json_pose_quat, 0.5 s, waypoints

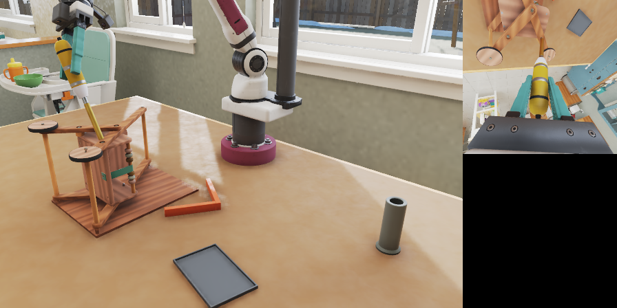R 501 -50 1091, 42 42 -80, -18 91 38, 31. Camera 865 758 1261, -66 -64 -40, -69 72 0
{"arm": {"position": [0.501, -0.050, 1.091], "rotation": [0.232, -0.041, 0.949, 0.212], "gripper": 0.031}}

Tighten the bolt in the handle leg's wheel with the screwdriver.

{"arm": {"position": [0.538, 0.013, 1.131], "rotation": [0.233, -0.102, 0.962, 0.098], "gripper": 0.001}}
